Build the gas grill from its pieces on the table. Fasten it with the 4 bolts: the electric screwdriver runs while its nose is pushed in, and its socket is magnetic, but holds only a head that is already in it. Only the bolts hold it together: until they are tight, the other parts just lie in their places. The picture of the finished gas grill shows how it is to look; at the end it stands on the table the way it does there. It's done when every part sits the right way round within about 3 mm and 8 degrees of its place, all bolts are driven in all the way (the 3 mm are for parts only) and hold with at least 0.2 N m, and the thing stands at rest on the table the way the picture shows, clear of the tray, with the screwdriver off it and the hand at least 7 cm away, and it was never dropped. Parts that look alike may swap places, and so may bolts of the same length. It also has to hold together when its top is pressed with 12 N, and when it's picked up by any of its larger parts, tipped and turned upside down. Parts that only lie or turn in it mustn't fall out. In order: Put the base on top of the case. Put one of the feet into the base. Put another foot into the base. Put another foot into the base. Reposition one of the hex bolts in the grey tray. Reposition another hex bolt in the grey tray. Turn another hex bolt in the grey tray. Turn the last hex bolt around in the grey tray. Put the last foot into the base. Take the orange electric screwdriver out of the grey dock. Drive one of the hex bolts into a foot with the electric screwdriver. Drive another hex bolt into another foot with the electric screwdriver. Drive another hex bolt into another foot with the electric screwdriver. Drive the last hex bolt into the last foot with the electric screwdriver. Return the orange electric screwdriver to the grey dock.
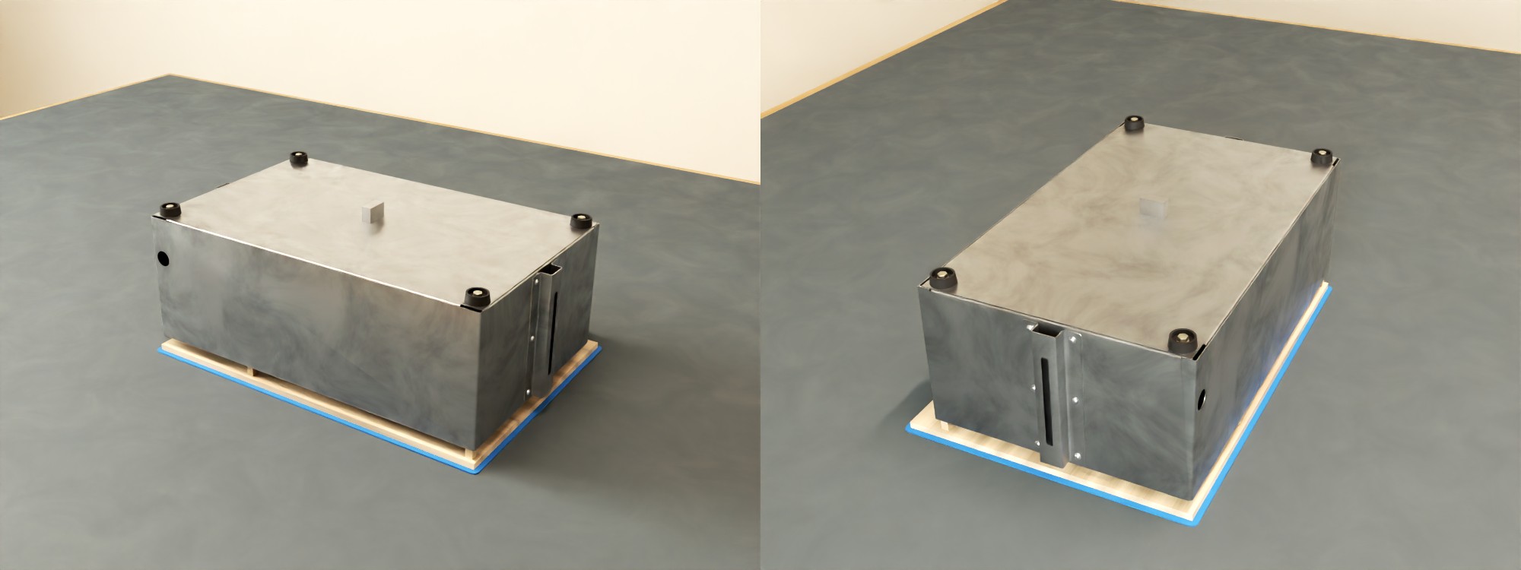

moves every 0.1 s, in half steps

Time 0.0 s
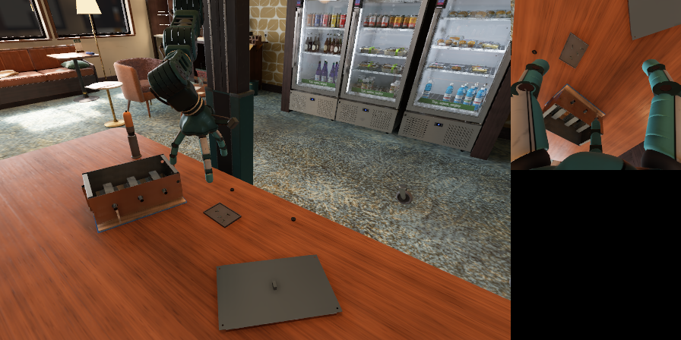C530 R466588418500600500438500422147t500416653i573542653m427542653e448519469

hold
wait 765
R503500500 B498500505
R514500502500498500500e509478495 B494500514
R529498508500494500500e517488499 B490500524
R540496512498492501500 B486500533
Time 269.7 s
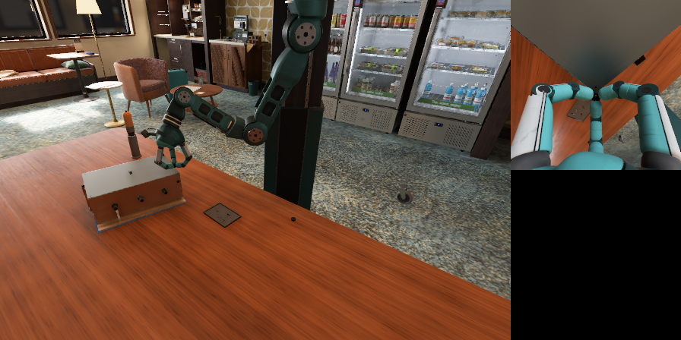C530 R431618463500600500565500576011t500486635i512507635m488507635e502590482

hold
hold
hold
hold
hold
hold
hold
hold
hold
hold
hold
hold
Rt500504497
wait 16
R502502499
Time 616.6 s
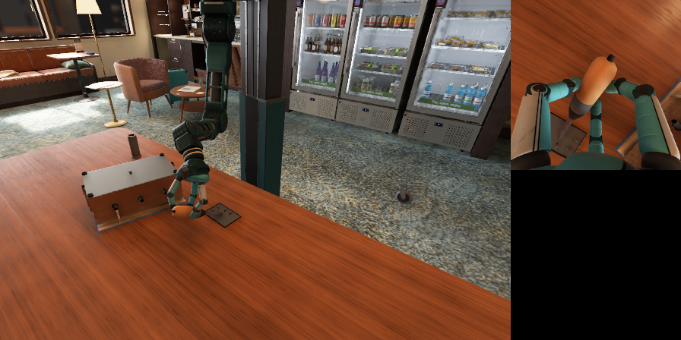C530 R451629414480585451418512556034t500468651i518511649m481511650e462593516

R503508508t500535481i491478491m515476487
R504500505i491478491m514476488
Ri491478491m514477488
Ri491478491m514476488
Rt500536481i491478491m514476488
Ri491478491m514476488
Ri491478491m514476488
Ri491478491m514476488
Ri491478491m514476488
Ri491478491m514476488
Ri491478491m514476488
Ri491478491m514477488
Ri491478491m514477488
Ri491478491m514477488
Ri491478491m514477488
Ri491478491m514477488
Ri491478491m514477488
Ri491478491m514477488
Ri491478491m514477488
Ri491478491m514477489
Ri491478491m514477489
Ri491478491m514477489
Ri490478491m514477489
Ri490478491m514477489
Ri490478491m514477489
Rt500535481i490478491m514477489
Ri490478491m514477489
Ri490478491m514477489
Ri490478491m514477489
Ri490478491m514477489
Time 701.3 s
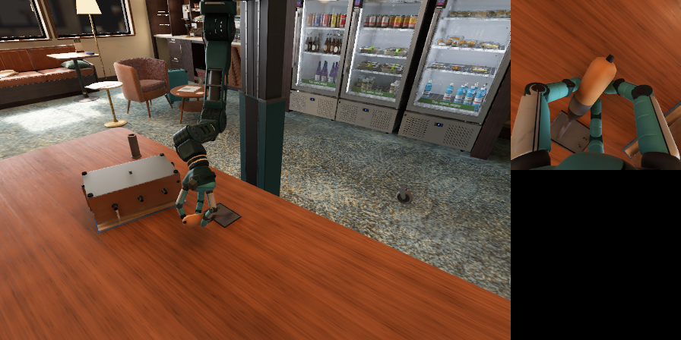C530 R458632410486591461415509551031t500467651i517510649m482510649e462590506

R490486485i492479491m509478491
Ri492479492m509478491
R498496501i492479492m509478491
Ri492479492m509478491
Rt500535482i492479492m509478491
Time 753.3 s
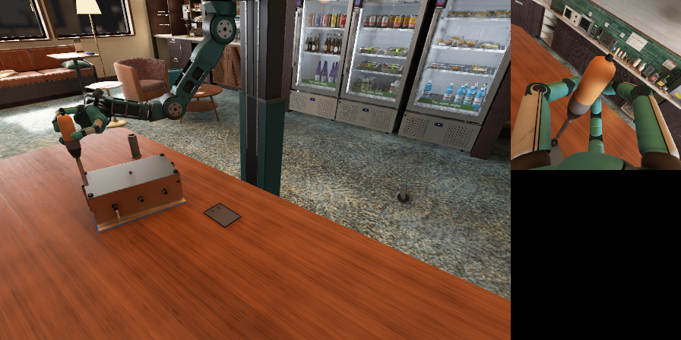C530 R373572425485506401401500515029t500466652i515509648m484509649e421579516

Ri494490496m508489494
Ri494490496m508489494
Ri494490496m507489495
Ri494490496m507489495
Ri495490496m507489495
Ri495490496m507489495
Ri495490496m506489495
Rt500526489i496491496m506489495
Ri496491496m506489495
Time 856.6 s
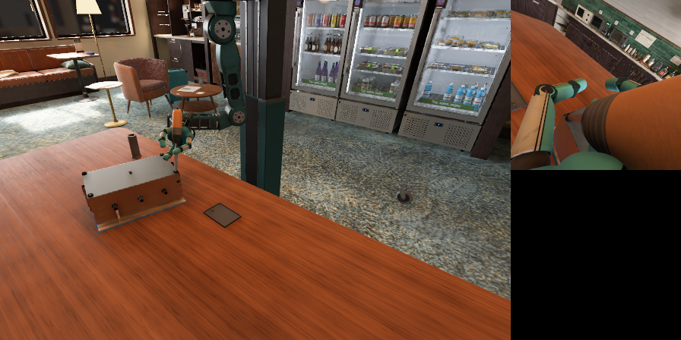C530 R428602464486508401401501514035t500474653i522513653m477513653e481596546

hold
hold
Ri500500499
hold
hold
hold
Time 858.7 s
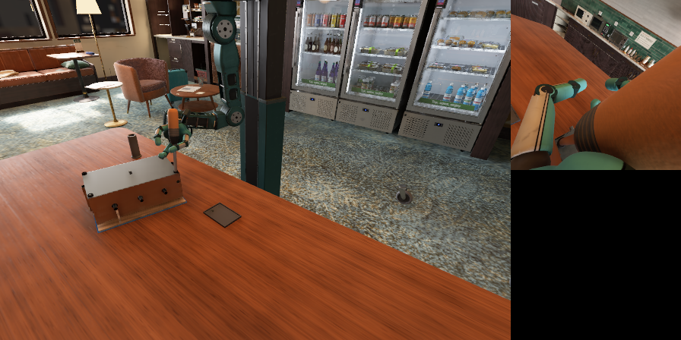C530 R428596454486508401401501514035t500474653i522513653m477513653e476597546

hold
hold
hold
hold
hold
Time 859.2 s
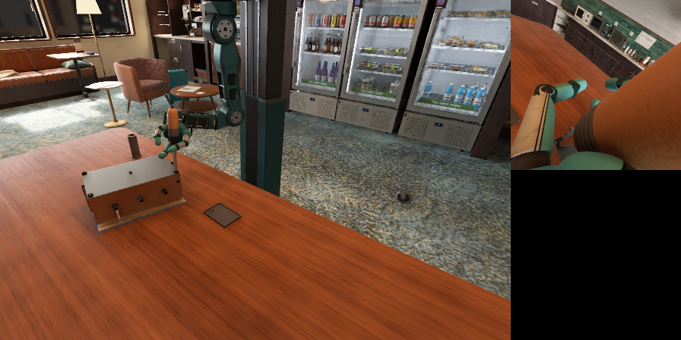C530 R428596454486508401401501514035t500474653i522513653m477513653e476597546

hold
hold
hold
hold
hold
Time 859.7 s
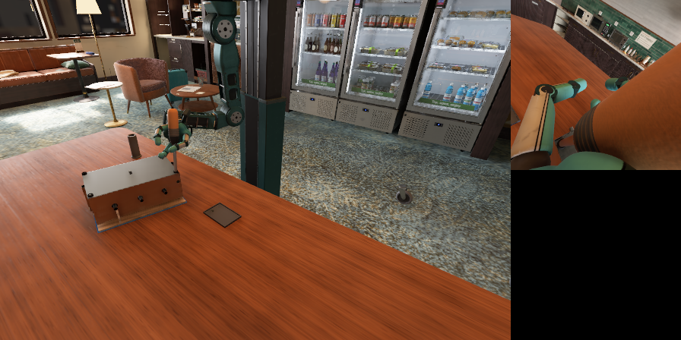C530 R428596454486508401401501514035t500474653i522513653m477513653e476597546

hold
hold
hold
hold
hold
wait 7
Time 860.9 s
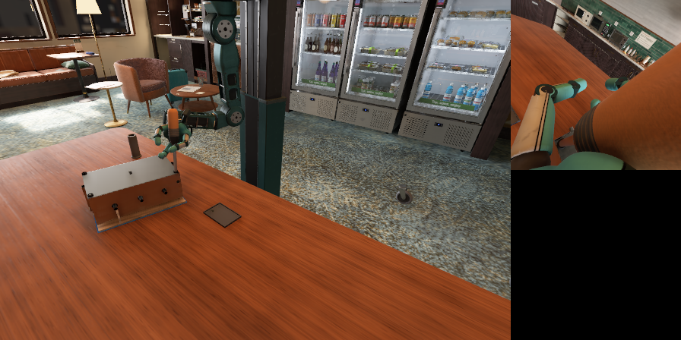C530 R428596454486508401401501514035t500474653i522513653m477513653e476597546

hold
hold
hold
hold
hold
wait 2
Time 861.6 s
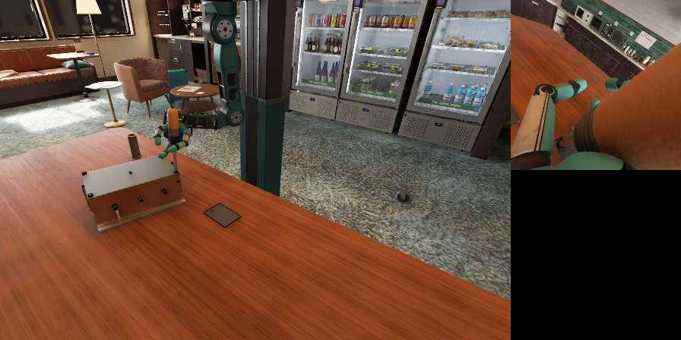C530 R428596454486508401401501514035t500474653i522513653m477513653e476597546

hold
hold
hold
hold
hold
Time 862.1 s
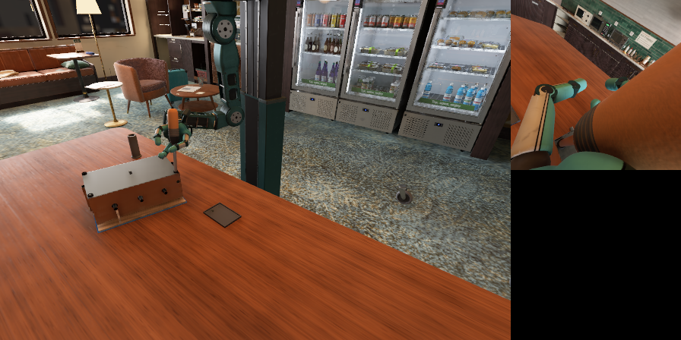C530 R428596454486508401401501514035t500474653i522513653m477513653e476597546

hold
hold
hold
hold
hold
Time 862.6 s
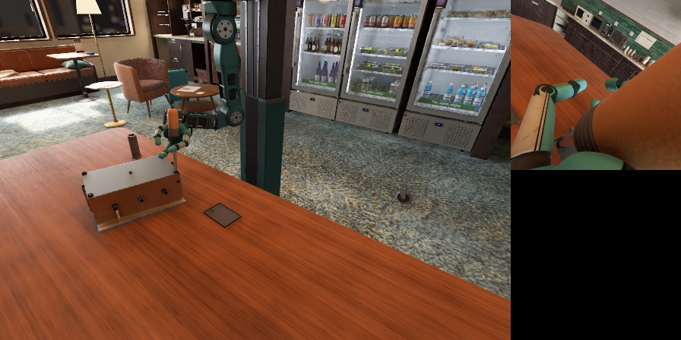C530 R428596454486508401401501514035t500474653i522513653m477513653e476597546

hold
hold
hold
hold
hold
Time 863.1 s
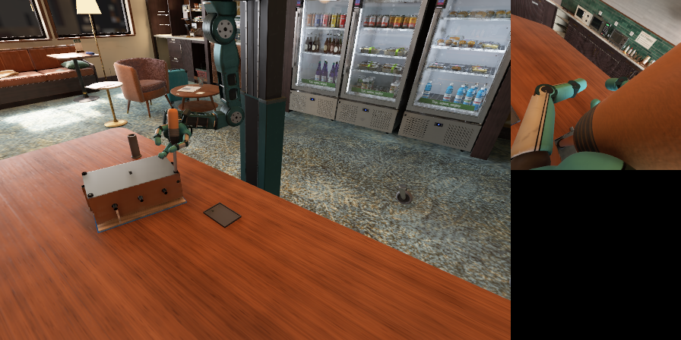C530 R428596454486508401401501514035t500474653i522513653m477513653e476597546

hold
hold
hold
hold
hold
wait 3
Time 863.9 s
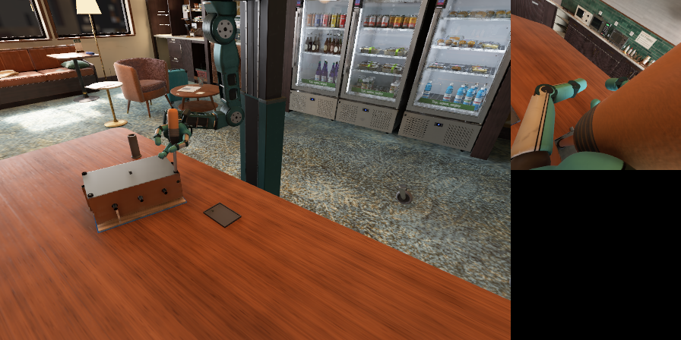C530 R428596454486508401401501514035t500474653i522513653m477513653e476597546

hold
R499496496
R498492491
R498488488
R500484490
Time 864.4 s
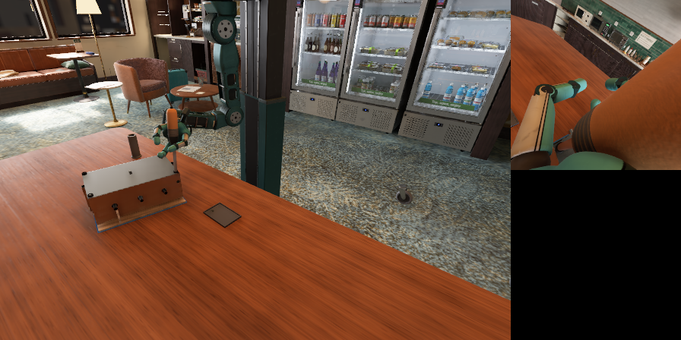C530 R428594453486508401401501514035t500474653i522513653m477513653e475597546

R499482493
R501484494
R499484496
R499482496
R500482497
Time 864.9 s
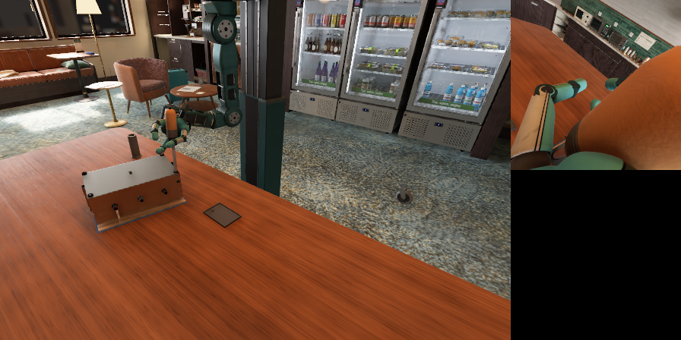C530 R428589451486508401401501514035t500474653i522513653m477513653e474597545

R502482499
R500482500
R500482500
R500484500
R499486498
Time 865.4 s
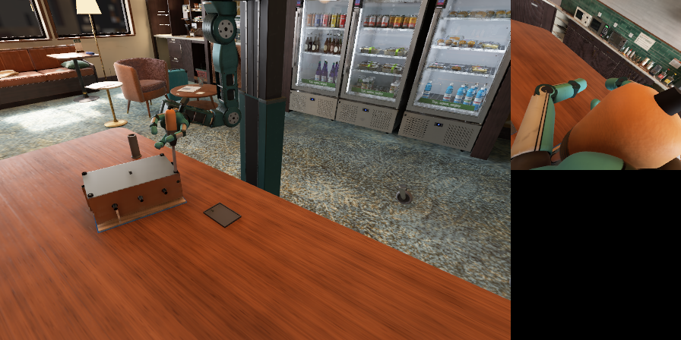C530 R428585451486508401401501514035t500474653i522513653m477513653e473597545

R499490498
hold
hold
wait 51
Rt500503499i497498499m504498499
R500500497t500506498i493496497m508496497
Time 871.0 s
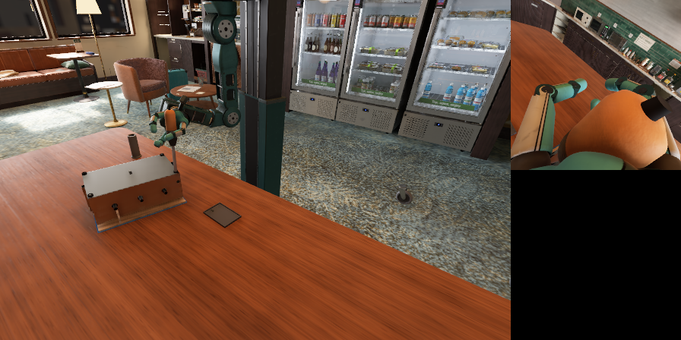C530 R428584451486508401401501514032t500476652i521512652m479512653e472597544

R499498496497500500500t500512495i486492493m515492493
R498498494t500517492i479488488m521488488
R499498493498500501500t500518491i478487487m522487486
R499498493497500502500t500517491i480489487m520488486
R499498496t500511495i485491491m515491490
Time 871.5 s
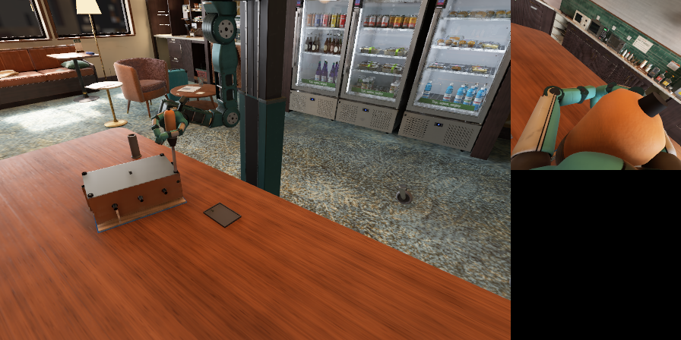C530 R428583449486505401401500514000t500492646i506503645m494503645e472597544

R499498496497500500500t500511494i483490489m517490488
R498498494497500500500t500511495i485491490m516491490
R498498494t500513493i482490488m518490487
R499498496498500501500t500508496i488493492m513493492
R499500496t500510495i486492491m515492491
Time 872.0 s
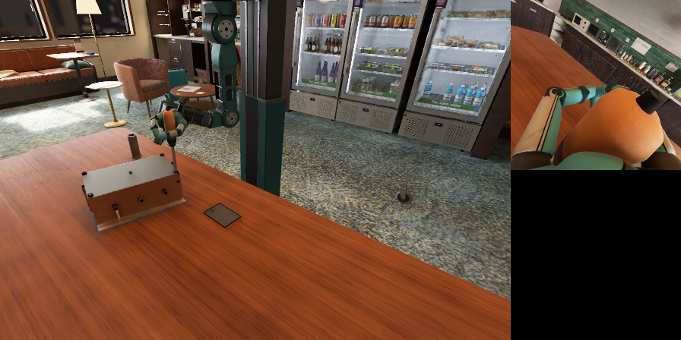C530 R427582448486503401401500514000t500492647i506503646m494503647e471598544

R499500496497500500500t500509495i487492491m514492491
R499498496t500509495i487493492m513492491
R500498497t500508496i489493493m512493492
R500498497t500506497i490495495m510494494
R500498497498500501500t500505498i492495496m508495496
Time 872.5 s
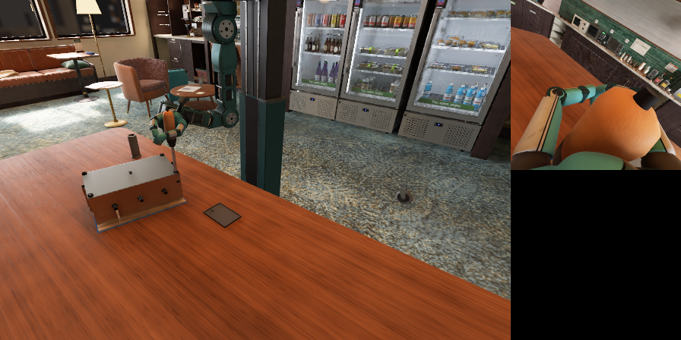C530 R427582447486502401401500514000t500492648i506503647m494503648e470598543

R499498496t500504498i493496496m507496496
Rt500493504i507504505m493504505
R498500497
R499500496497500500500m493504504
hold
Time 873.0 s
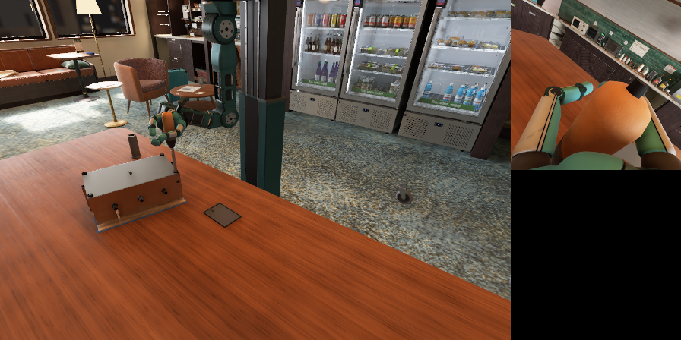C530 R427582446486500401401500514012t500485652i512507652m488507652e470598543

R500500497
R500498497
R499498498
hold
hold
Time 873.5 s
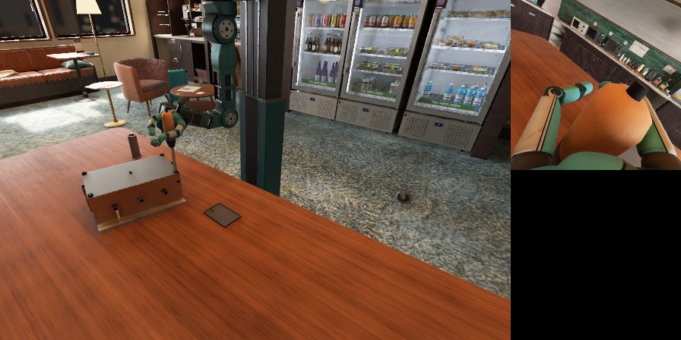C530 R427582445486500401401500514013t500485652i513507652m487508653e469598543

hold
hold
hold
hold
hold
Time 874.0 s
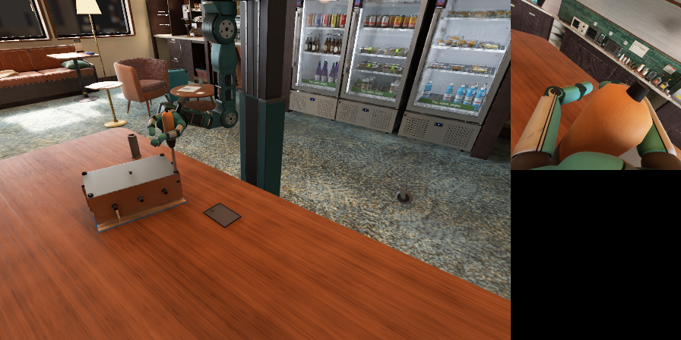C530 R427582446486500401401500514013t500485652i513507652m487508653e469598543

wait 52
Rt500499500i501501500m499500500
R501500502
R501500504t500498500i502501500m498501500
R501500504i502501500
R501500504t500497500i503501500m498501500
R499500506t500498500
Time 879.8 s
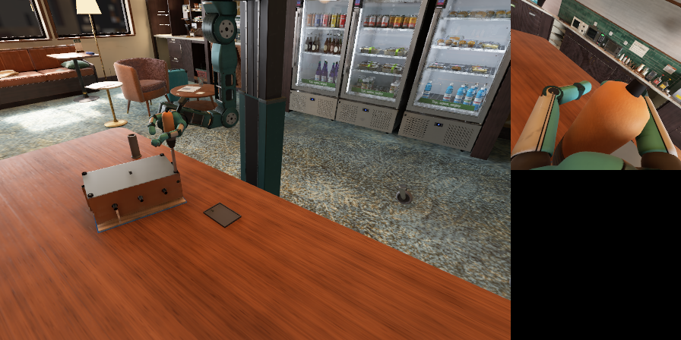C530 R427582447486500401401500514019t500482652i515509652m485509653e470598543

R499500506t500497500i502501500m498501500
R499500506
R502500506t500498500i502501500m498501500
R502500506m498501500
R501500504t500498500i502501500m498501500
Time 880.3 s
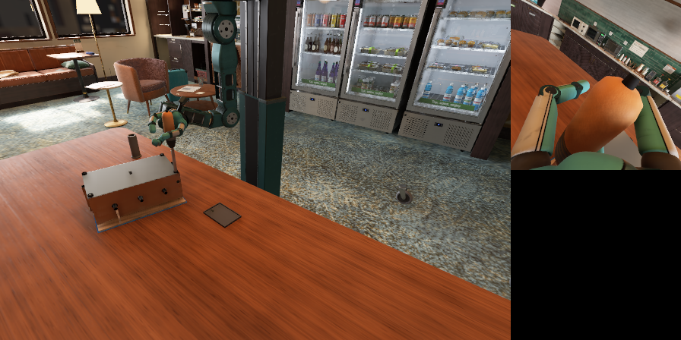C530 R427582448486500401401500514024t500479652i518510652m482510653e471597544

R501500504i502501500m498501500
R501500504
hold
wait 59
Rt500497500i503502500m497502500
R500500503t500496500
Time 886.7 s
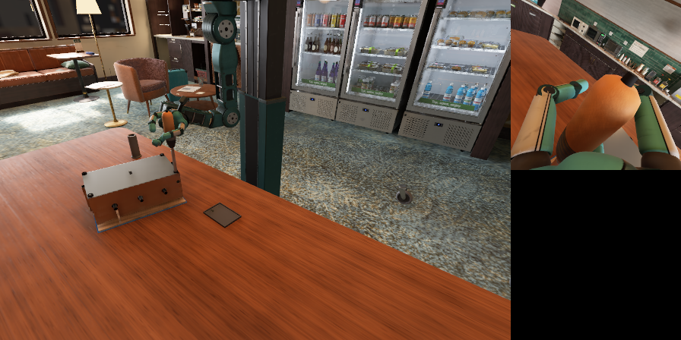C530 R428582449486500401401500514030t500476652i520512652m480512653e471597544

Rt500497500
R499498506t500497500i503501500m498501500
R500498510t500497500i503501500m498501500
R502498512m498501500
R504498512t500498500i502501500m497502500
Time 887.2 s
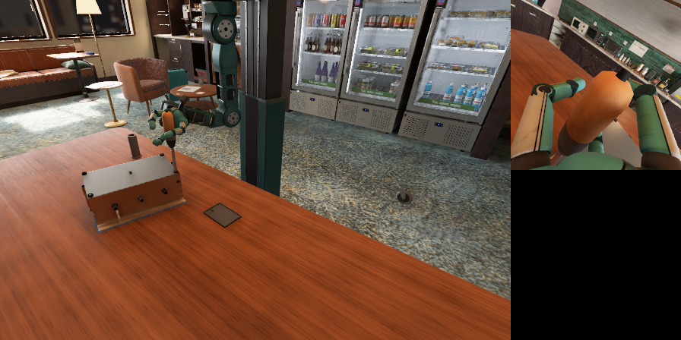C530 R428581451486500401401500514039t500472653i524514653m476514653e472597544

R503498513
R500498513t500498500i502501500
R502500512
R502500512t500498500i502501500m498501500
R502500512
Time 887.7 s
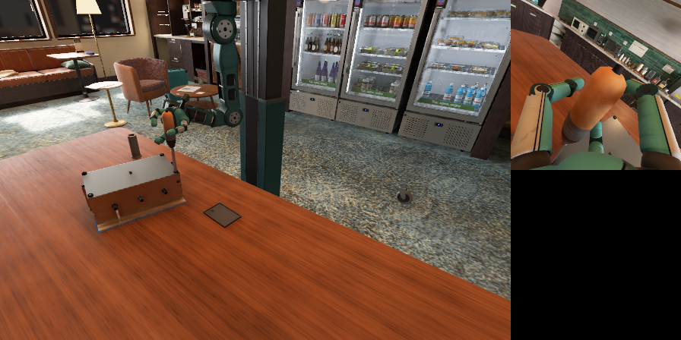C530 R428581455486500401401500514044t500469653i526515653m474515653e475597545

R500500510
hold
hold
R500500500
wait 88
Rt500496500i504502500m497502500
R501500502t500494500i505503500m495503500
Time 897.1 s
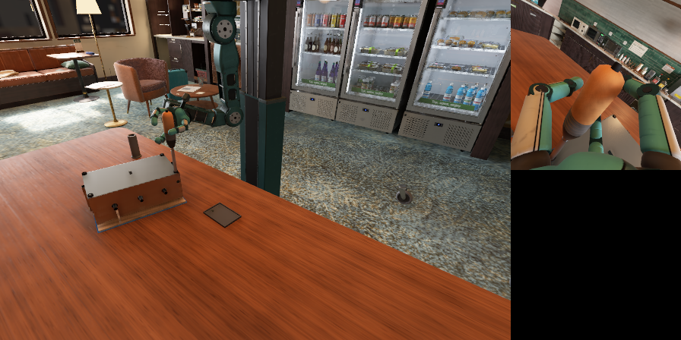C530 R428581456486500401401500514049t500467653i528516653m472516653e475597545

R501500504t500496500i503502500m497502500
R502500509t500495500i505503500m496503500
R502500512t500497500i503502500
R503500513t500496500i504502500m496502500
R503500513t500497500
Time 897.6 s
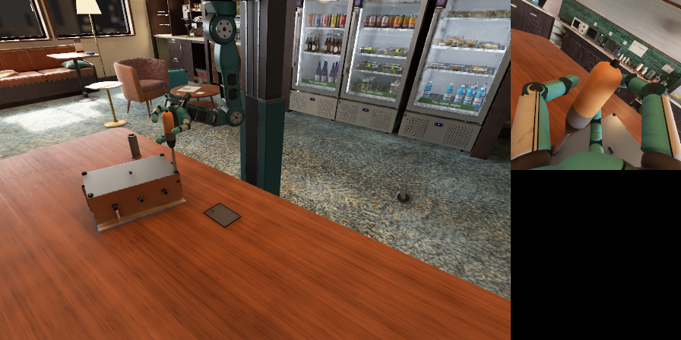C530 R429581459486500401401500514062t500461653i534520653m466520653e477597546

R503498513
R503498513
R502500516
R501500514
R503500513
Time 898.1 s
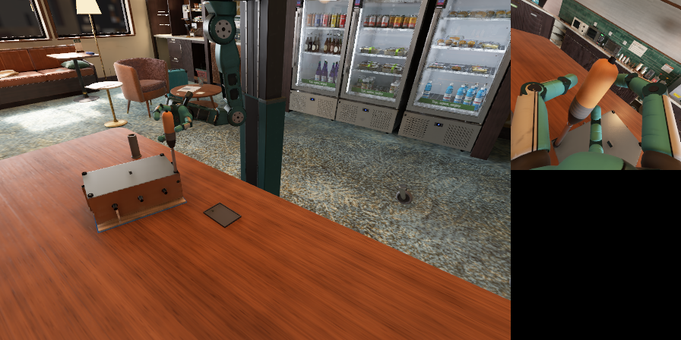C530 R429581462486500401401500514064t500459653i535520653m465520653e479597546

R503500513
R503500513
R502500512
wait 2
Rt500502500i498499500m502499500
Rt500507500i493496500m507496500
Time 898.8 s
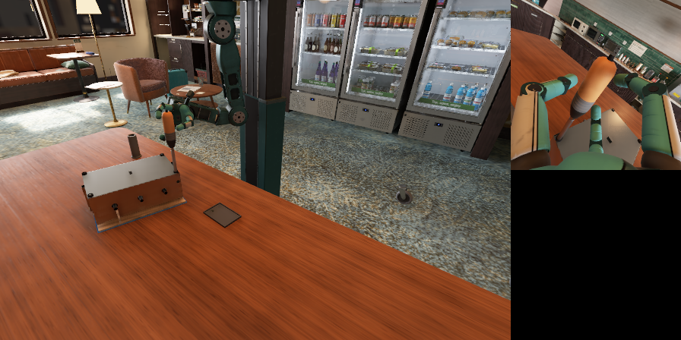C530 R430581465486500401401500514064t500459653i535520653m465520653e481596546

Rt500512500i489494500m511494500
Rt500503499i497498499m504498499
Rt500513496i484491494m516491494
Rt500524490i471483484m529483484
Rt500534483i461478473m539477473
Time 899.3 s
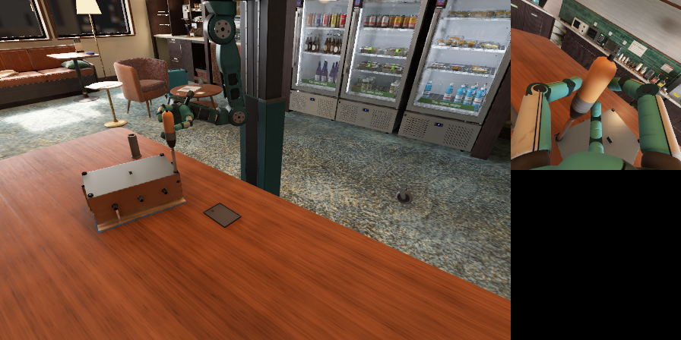C530 R430581465486500401401500514040t500467652i522513650m477513651e481596546

Rt500534483i466480476
Rt500537482i470483479m532482477
Rt500538483i475485483m527484482
Rt500537483i476486483m526485482
Ri477486484m525485483
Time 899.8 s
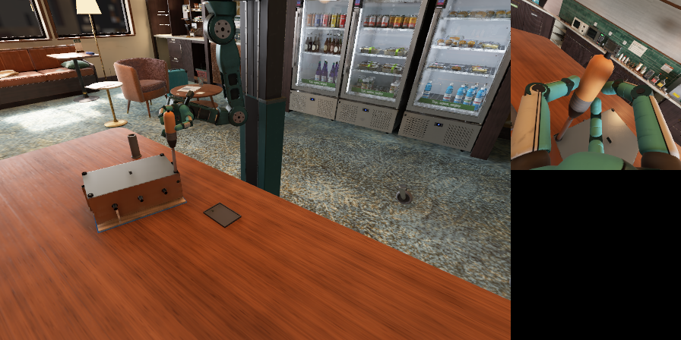C530 R430581465486500401401500514031t500464652i515509648m484509648e481596546

Rt500535484i478487485m523486484
Rt500534485i480487486m522486485
Rt500533486i481487487m521486486
Ri481487487m520486486
Ri482487488m520486487
Ri482487488m519486487
Rt500532486i483487488m519486487
Rt500532487i483487489m519486488
Ri483487489m519486488
Ri483487489m518486488
Ri484487489m518486488
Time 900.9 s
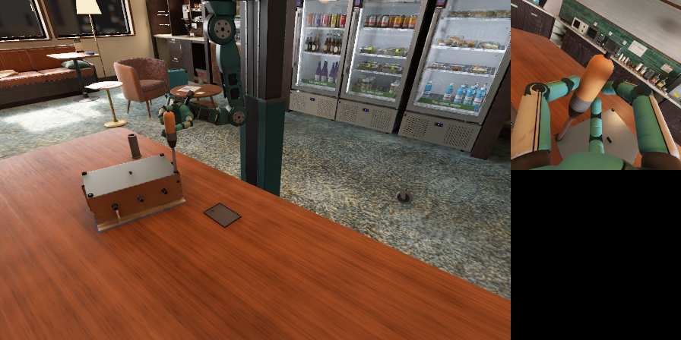C530 R430581465486500401401500514031t500464653i515509648m484510649e481596546

Rt500531487i484487489m517486488
Ri485487489m517486488
Ri485486489m517486488
Ri485486489m517485488
Ri485486489m516485488
Ri485486489m516485488
Ri486486489m516485488
Ri486486489m516485488
Ri486486489m516485489
Ri486486489m516485489
Ri486485489m516485489
Ri486485490m516485489
Ri486485490m515485489
Ri486485490m515484489
Ri487485490m515484489
Ri487485490m515484489
Ri487485490m514484489
Ri487485490m514484490
Ri487485490m514484490
Ri487485490m514484490
Ri488485490m514484490
Ri488485490m514484490
Ri488485490m513484490
Ri488485490m513484490
Ri488485490m513484490
Ri488485490m513484490
Ri488484490m513484490
Ri489484491m513484490
Ri489484491m513484490
Ri489484491m512484491
Ri489484491m512483491
Ri489484491m512483491
Ri489484491m512483491
Ri490484491m512483491
Ri490484491m511483491
Ri490484491m511483491
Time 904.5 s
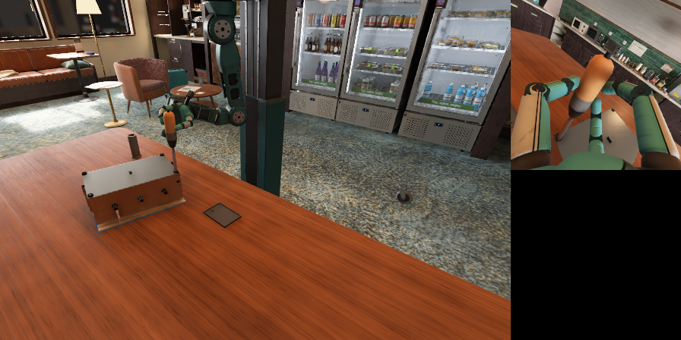C530 R430581465486500401401500514031t500464653i515509648m483510649e481596546

Ri490484491m511483491
Ri490484491m511483491
Ri490484491m511483491
Ri491484491m511483491
Ri491484491m511483491
Ri491484491m510483491
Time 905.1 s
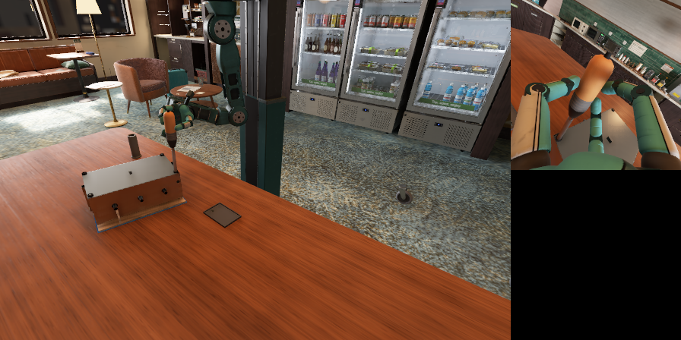C530 R430581465486500401401500514031t500464653i515509648m483510649e481596546

Ri491483492m510483492
Ri491483492m510483492
Ri491483492m510483492
Ri491483492m510483492
Ri491483492m510482492
Ri492483492m509482492
Ri492483492m509482492
Ri492483492m509482492
Ri492483492m509482492
Ri492483492m509482492
Ri493483492m509482492
Ri493483492m508482492
Ri493483492m508482492
Ri493483492m508482492
Ri493483493m508482492
Rt500532487i493482493m508482492
Ri493482492m508482492
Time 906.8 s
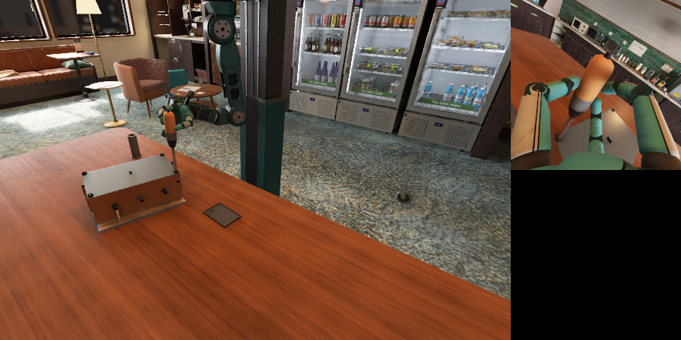C530 R430581465486501401401500514032t500464653i515509648m483510649e481596546

Ri493482492m508482492
Ri493483492m508482492
Ri493483492m508482492
Ri493483492m508482492
Ri493483492m508482492
Ri493483492m508482492
Ri493482492m508482492
Rt500532486i493482492m508482492
Ri493482492m508482492
Ri493482492m509482492
Ri492482492m509481492
Ri492482492m509481492
Ri493482492m509481492
Ri493482492m509481492
Ri493482492m509481492
Ri493482492m509481492
Ri493482492m509481492
Ri493482492m509481492
R500500500i493482492m509481492
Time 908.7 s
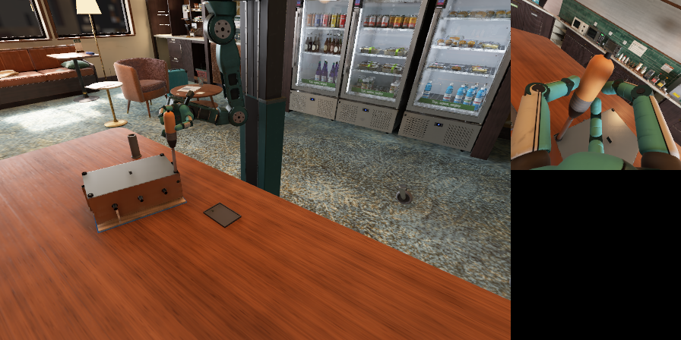C530 R430581465486501401401500514032t500464652i515509648m483510649e481596546

R497504500499500498500i493482492m509481492
R494508499499500496500i493482492m509481492
R494510499501500494500i493482492m508481492
R496510498i492482492m508481492
Ri492482492m508481492
